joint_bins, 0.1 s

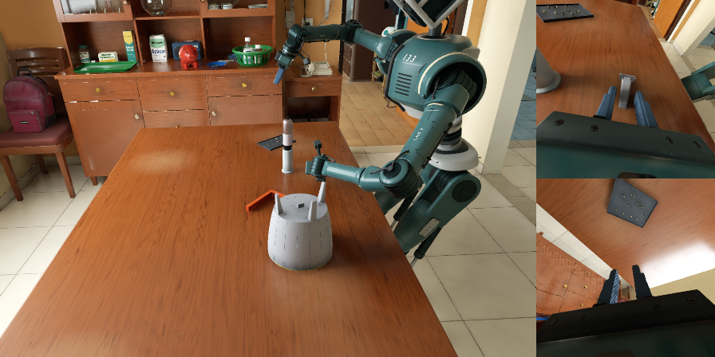R joints 110 70 -102 106 -101 79 -126, 510 -381 270, 40 -12 -91, 29 96 0, 25. L joints 42 35 -75 93 -69 47 -78, 361 -17 19, -20 -84 -50, -97 23 0, 32. Torso joints 378. Base. Camera 595 1305 716, -2 -88 -48, -100 3 -3

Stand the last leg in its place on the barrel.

128 128 128 128 128 128 128 57 128 128 128 127 128 128 127 74 128 128 128 128
